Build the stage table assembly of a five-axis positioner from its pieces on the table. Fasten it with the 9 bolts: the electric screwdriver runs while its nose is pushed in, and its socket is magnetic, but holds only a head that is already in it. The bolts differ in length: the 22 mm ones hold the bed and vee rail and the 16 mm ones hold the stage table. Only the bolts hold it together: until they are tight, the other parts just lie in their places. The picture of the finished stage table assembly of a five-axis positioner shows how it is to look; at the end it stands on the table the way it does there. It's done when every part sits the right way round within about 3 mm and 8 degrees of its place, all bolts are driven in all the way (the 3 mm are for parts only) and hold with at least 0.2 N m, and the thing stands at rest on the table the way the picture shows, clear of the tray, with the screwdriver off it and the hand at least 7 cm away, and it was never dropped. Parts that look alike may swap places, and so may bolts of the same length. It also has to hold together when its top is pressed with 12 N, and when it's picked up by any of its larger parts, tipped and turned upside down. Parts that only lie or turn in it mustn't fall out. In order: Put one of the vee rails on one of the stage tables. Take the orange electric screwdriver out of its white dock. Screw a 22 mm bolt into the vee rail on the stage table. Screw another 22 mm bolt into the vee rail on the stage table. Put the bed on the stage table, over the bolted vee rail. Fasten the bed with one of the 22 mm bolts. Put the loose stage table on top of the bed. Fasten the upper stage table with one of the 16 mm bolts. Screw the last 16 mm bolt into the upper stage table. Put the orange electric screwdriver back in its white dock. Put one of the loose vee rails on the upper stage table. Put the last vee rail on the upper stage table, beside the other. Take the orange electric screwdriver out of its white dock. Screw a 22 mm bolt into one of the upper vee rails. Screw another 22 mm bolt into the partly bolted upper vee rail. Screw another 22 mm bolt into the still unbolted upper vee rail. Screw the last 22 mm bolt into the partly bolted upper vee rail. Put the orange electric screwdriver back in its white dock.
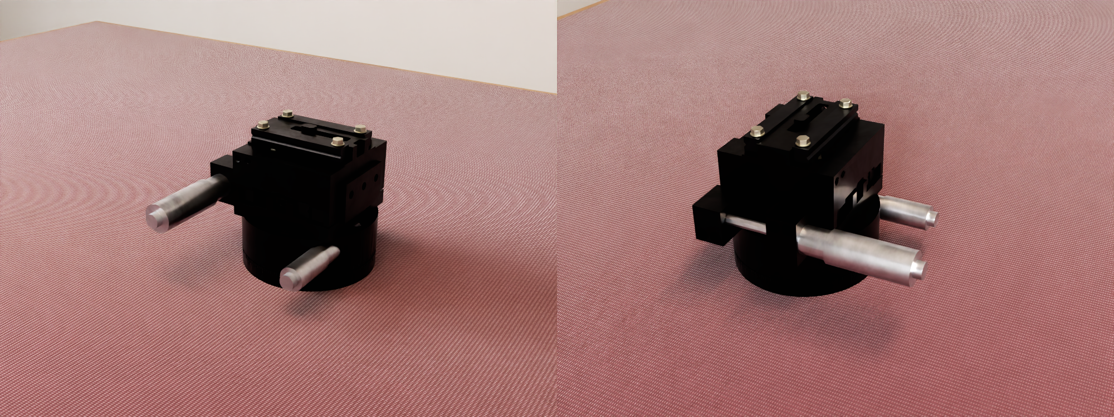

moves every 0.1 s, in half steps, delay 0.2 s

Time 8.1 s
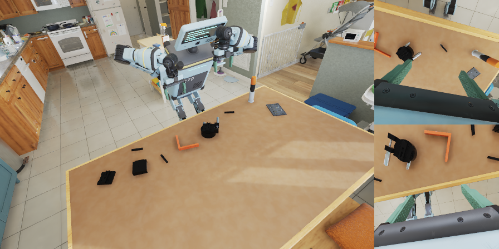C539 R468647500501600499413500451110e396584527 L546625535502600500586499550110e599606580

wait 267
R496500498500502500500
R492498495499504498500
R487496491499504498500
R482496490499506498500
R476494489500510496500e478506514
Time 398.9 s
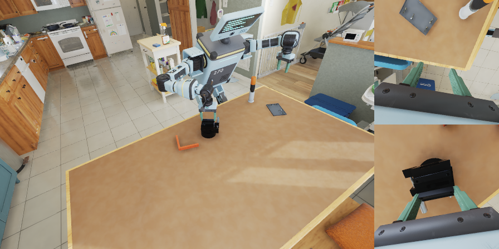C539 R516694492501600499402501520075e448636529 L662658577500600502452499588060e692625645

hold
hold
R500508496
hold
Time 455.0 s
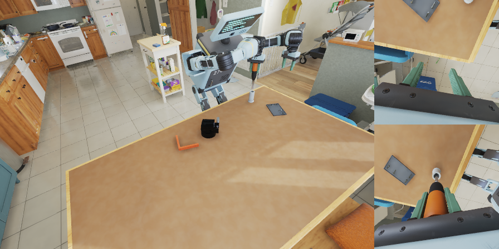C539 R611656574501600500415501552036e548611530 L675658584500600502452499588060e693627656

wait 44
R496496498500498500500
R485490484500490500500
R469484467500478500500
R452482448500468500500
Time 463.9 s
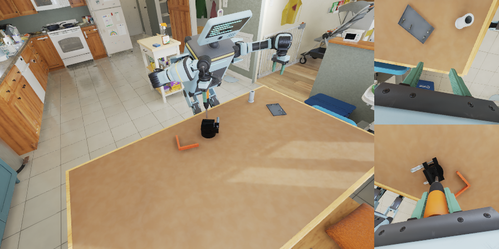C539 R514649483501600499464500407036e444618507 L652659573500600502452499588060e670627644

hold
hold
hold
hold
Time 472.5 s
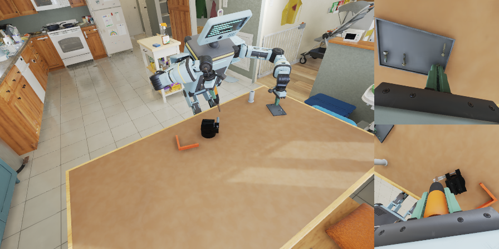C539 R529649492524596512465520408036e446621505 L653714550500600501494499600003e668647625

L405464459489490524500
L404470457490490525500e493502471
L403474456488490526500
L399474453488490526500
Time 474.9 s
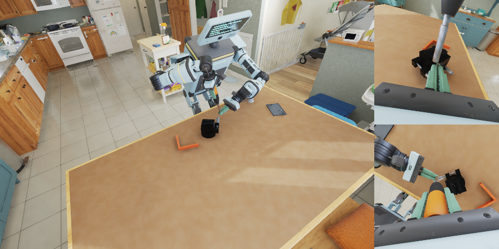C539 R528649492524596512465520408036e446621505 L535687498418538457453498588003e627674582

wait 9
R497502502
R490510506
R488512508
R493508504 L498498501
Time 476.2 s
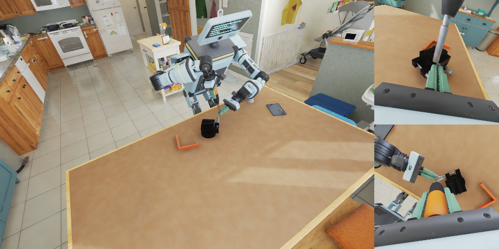C539 R528649492524596512465520408036e446621505 L536687498418539457453499588003e627674582

R498504501502504499500 L500498500
R501502502503510501500
R501500502504514502500e498492501
R500500500504518502500 Le500498500
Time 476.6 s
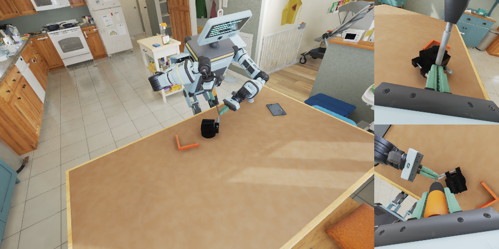C539 R527651493524596512464520409036e443623506 L536687498419539457453498588003e627674582

R500500500505524504500e498494501 L500498500498500501500
R500502500508530505500 L498500501e502504499
R500496500507532503500e497492502
R498504501508534505500 Le502506499
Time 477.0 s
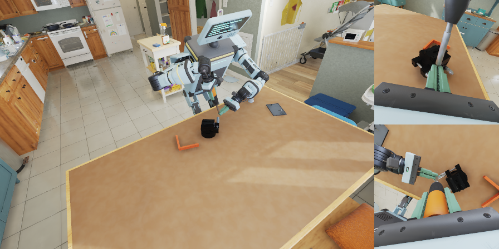C539 R527652494524596512451523416036e443622506 L536687498418539457453499588003e627674582

R500498500508534505500e499492503
R500504500509534506500
R500494500508534505500
R500498500508534505500
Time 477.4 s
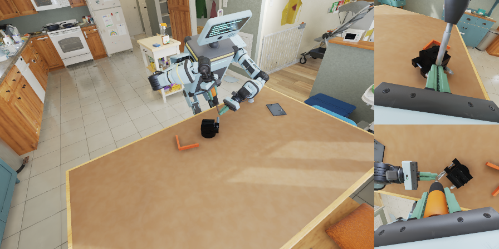C539 R527652493524596512431526433036e443621507 L535687498418539457453499588003e628675582

R500500500508536505500
R500500500508534505500
R500498500506534506500
R500498500506534506500
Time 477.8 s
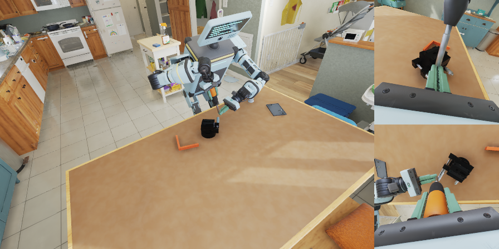C539 R527651493524596512414526455036e443620507 L535686498418538457453499588002e628675582

R500498500508534505500
R498498501508534505500e497490502
R498498501508532505500
R500498500505530504500
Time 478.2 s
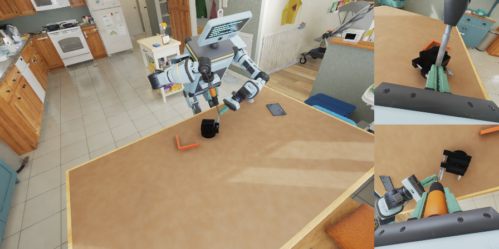C539 R527652493523597511405525481036e443620507 L535686498418538457453499588003e628675582

R500502500505522504500
hold
hold
hold
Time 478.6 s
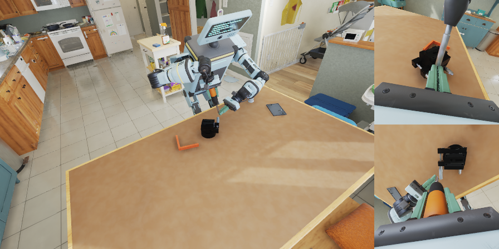C539 R527652494523597511403523503036e443619507 L535686498418538457453499588002e627674582

hold
hold
hold
hold
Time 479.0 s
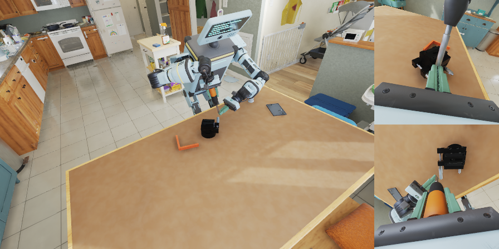C539 R527652493523597511403523504036e443619507 L535686498418538457453499588000e627674582

hold
hold
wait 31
L500502500500500500514
L500502500500500500512
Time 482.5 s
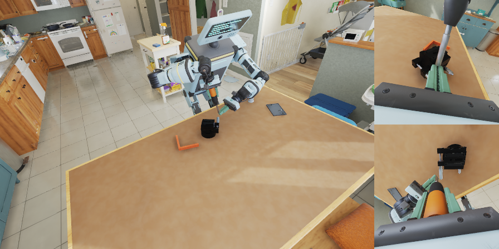C539 R527652493523597511403523504036e443619507 L536686498418538457453499588003e627674582

hold
hold
hold
L515494509
L538488518501500497500
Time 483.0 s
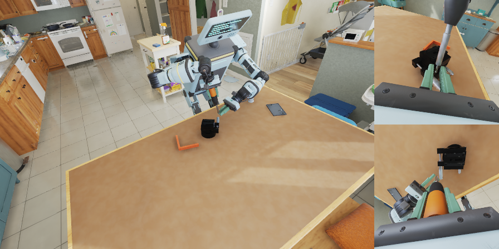C539 R527652493523597511403522504036e443619507 L536687498418538457453499588015e627674582

R498492497497500507500 L567492523501502487500
R492484488493500514500 L592500524504504476500
R490484480488500522500 L604508526504506473500e563460528
R487488475485500529500 L608514528505508471500
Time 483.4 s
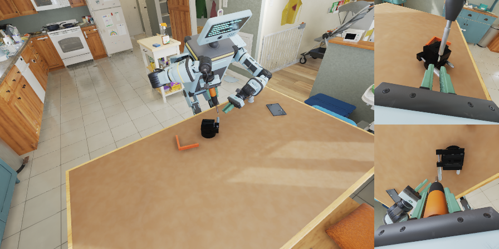C539 R526651493519598509402519503036e443618507 L547685502421544458453501589015e634672586

R490500480487500525500e526480495 L608518528507508470500
R494514490491500513500 L606520524507508470500
R495516496496500505500 L605524523507508470500
L610524519507508470505
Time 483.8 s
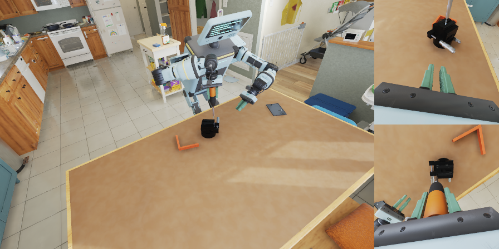C539 R524650488501600500400501503036e450614505 L571688507431563464459508591015e647664593

L611522521508510471500e530466524
L610522519508510471497
L612524518508510469500
L611526521508510469500
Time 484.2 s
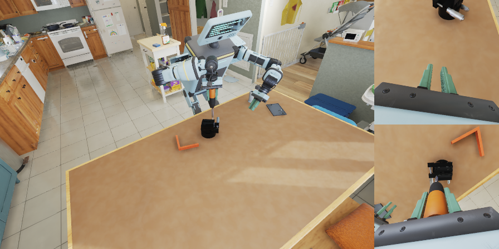C539 R523652488500600499400500503036e450614505 L595693512445578471468511594018e654657599

L614526522510510467500
L611526524511512469500e510474508
L612528523511512469500
L611530521513512468500
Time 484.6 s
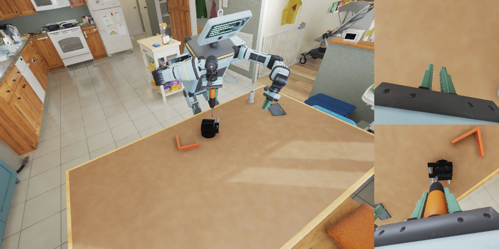C539 R523652488500600499400500503036e450614505 L620699516463591481478511597017e658652602

L609534522514514467500
L601532520514514467500
L583532518514514470500e497488488
L558528513513512472500
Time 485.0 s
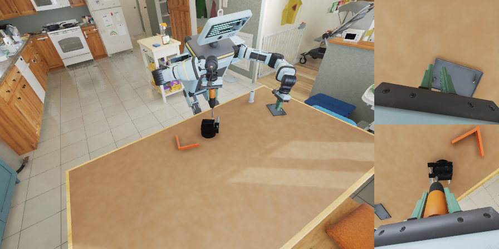C539 R523652488500600499400500503036e450614505 L644706521485599493491506599017e659648603

L532518506510508482500
L511506502503502493500
L501500502
hold
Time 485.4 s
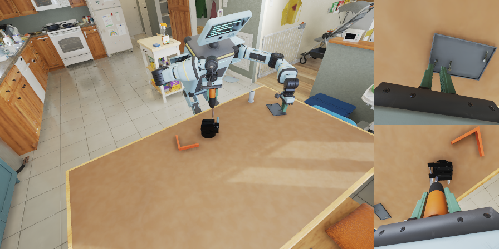C539 R523652488500600499400500503036e450614505 L655711523501600502498498600017e658647600

hold
L499500498
hold
hold
hold
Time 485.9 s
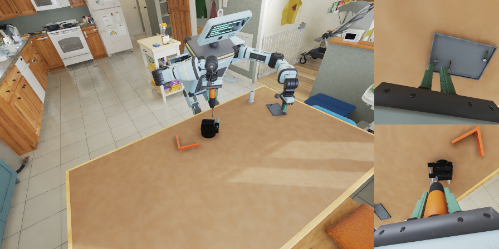C539 R523652488500600499400500503036e450614505 L655711523501600501498499600017e658647600

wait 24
R501498502
R501500502
R501502502
R498504501
R498504501
R500504500
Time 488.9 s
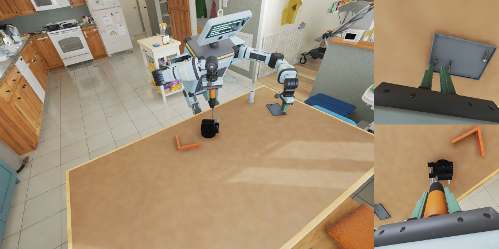C539 R523653488500600499400500502036e450615505 L655711524501600501498499600017e658647600

R500504500
R500506500
hold
hold
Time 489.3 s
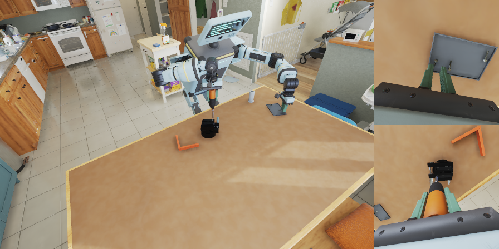C539 R523654488500600499400500503036e450615505 L655711523501600501498499600017e658647600

hold
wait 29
L500500500500500500493
R500502500 L499512498500502500500
R500508500 L500526496500504500500
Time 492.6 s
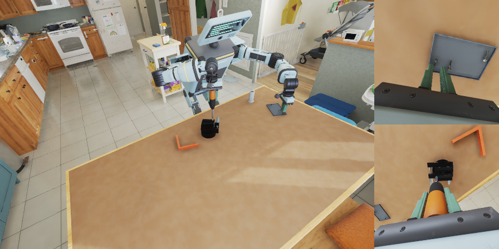C539 R523655488500600499400500503036e450616505 L655711523501600501498499600016e658647600

R500512500 L501524497
R499512503 L501510502
R499510503 L500504504
R498512501 L501508502
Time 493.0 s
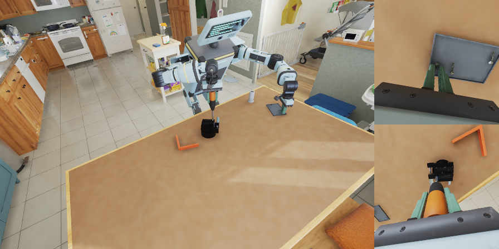C539 R523657488500600499400500503036e449616505 L655715523501600502500498600010e657649599

R500512500
hold
R499508498
hold
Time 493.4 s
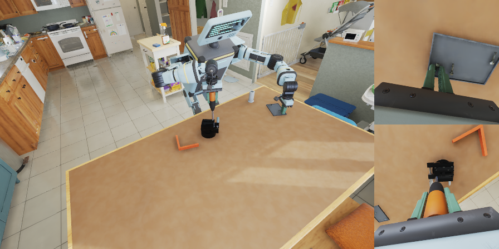C539 R523658488500600499400500503036e449617505 L655716523501600501500499600010e657650599

L500500500500500500490
R500508500
hold
R500508500
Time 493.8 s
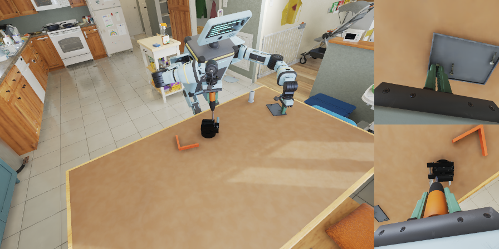C539 R523658488500600499400500502036e449617505 L655716523501600501500499600003e657650599

hold
R499508498
hold
R499508498
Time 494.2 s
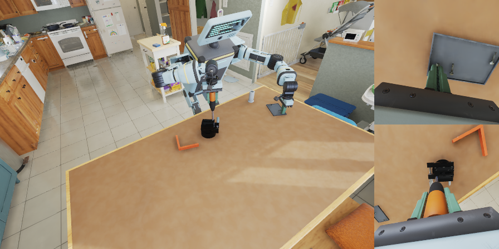C539 R523658488500600499400500502036e449617505 L655716523501600501500499600003e657650600

hold
R499510498
L496492498
L488474496497498502500
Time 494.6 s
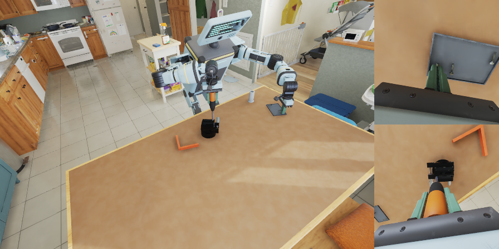C539 R523658488500600499400500502036e449617505 L655716523501600501500499600003e657650600

L467460493495496508500
L434460486492492517500
L408466479489490524500e500496500
R499510498 L399470477488488526500
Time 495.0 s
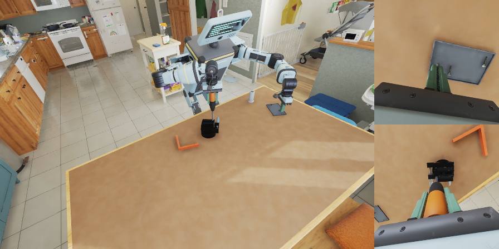C539 R523658488500600499400500502036e449617505 L649710522496600498497501600003e658648600

L397472476488488526500
L395478477490490525500
L394476476490490528500e491512489
L395478477491488527500
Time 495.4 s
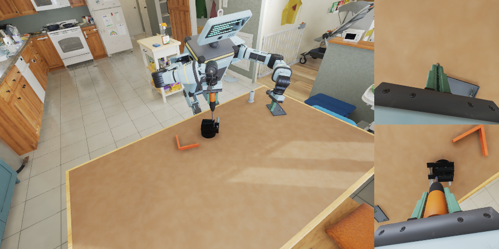C539 R523659488500600499400500502036e449617505 L627703517478597489487509599003e657649600

R500508500 L393476478491490527500
L393478478491490527500
L394478476491490527500e481520481
R499508498 L394478476491490527500
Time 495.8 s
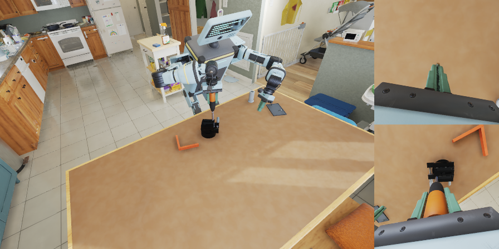C539 R523659488500600499400500502036e449617505 L604698513460589480477512597003e654652597

L395480477492490529500
R499508498 L395480477492490529500
L398482478492492529500e469526477
L397480476492492531500
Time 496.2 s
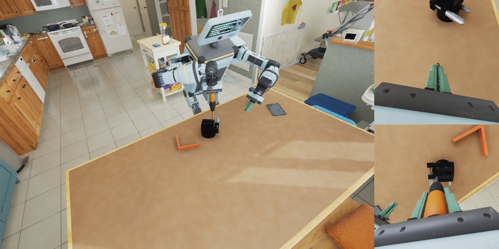C539 R523659488500600499400500502036e449618505 L580693508444578471467511594003e649658592

L398482475493492530500
L397482473494492532500
R499508498 L400482474494492532500e452534476
L407484477494492532500
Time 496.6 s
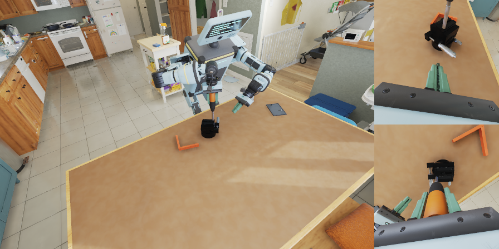C539 R523659488500600499400500502036e449618505 L557689503430561464459507591003e640664586

L420488480495494529500
L444496484496494524500
R499508498 L469502489497496514500
L488502496497498507500
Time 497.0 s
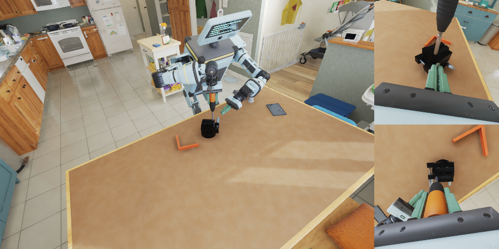C539 R523659488501600499400501502036e449618505 L538686498420543458454500589003e629673582

hold
R500508500
hold
hold
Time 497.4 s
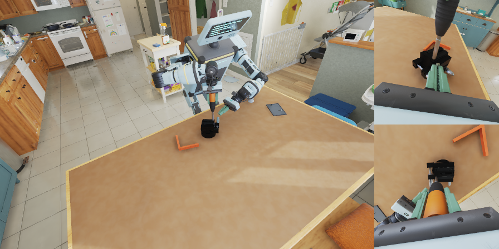C539 R523659488501600499400501502036e449618505 L535686497418538456453499588003e626676582

hold
hold
R500508500
hold
hold
R500510500
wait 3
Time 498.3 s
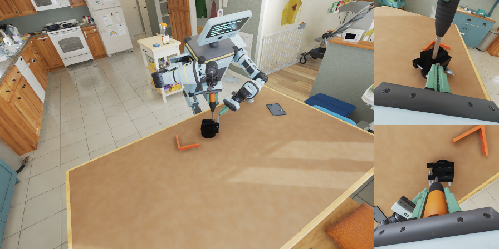C539 R523660488500600499400500502036e449618505 L535686497419538456453499588003e626676582

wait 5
R500502500
R500490500
R500484500502494499500
R501482502502480496500e497492502
R505478504503464491500
R506480506504448488500
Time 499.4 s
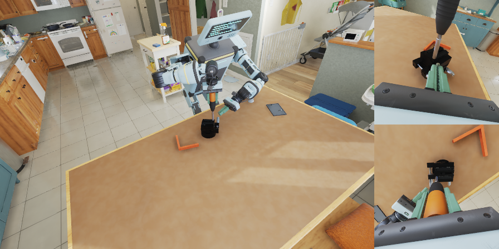C539 R523658488500600499400500501036e449617505 L535687497419538456453499588003e626676582

R506482506504440488500
R508480505500438486500
R507480507499436484500e491500504
R507478507499436484500
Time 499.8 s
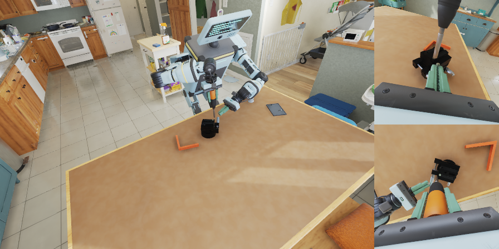C539 R525654489508600503407509465036e448618505 L535687497419538456453499588003e626675582

R509478506496438483500
R508484505495440482500
R508490505495446484500
R505494504495460489500 L500500500
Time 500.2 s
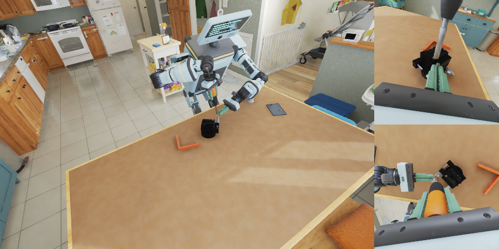C539 R526650491518598508436518425036e446619506 L535686497419538456453499588003e626675582

R504496502497474492500
R501498502
hold
hold
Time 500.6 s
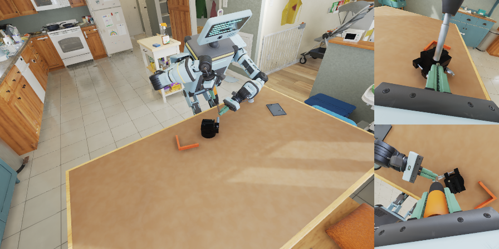C539 R528648491524596512465520409036e445621505 L535686497419538456453499588003e626675582

hold
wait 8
R497502502
R493510507
R493514507
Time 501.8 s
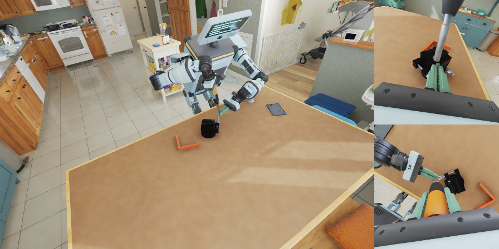C539 R528649492524596512465520408036e445621506 L535686497418538456453499588003e626675582

R495510503
R498506501500504500500
R500502500503510501500e497494502
R500500500504514502500
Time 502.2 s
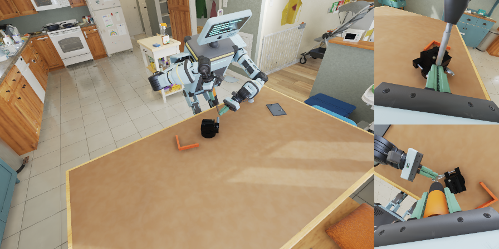C539 R526651493524596512465520409036e443622506 L535687497419538457453499588003e626675582

R500500500504518502500 L500496500
R501502502505524504500
R501500502506528506500
R501500502508532505500
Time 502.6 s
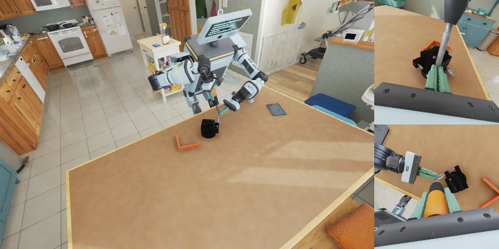C539 R526652493524596512454522414036e443622506 L536687497419539457453499588003e625675583

R501500502508534505500
R501500502508534505500
R501502502508534505500
R500502500509534503500e499492503
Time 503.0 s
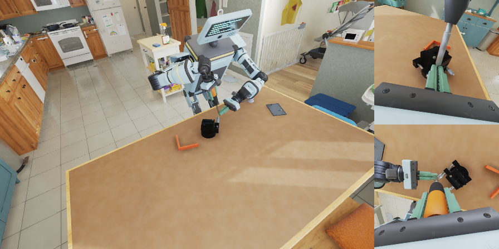C539 R527651493524597511433524430036e443621506 L536687497419539457453499588003e626675583

R500502500509534503500
R500500500508534505500
R500498500508534505500
R500502500508534505500
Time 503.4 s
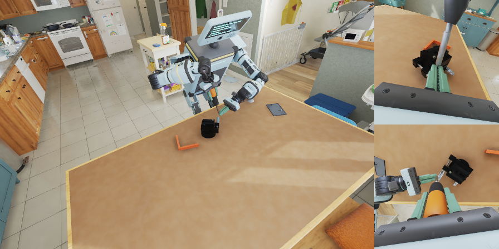C539 R527651493524596511416526452036e443620507 L536687497419539457453499588003e626676582

R500502500508534505500
R500502500508534505500
R501502502509534506500
R501500502508532505500
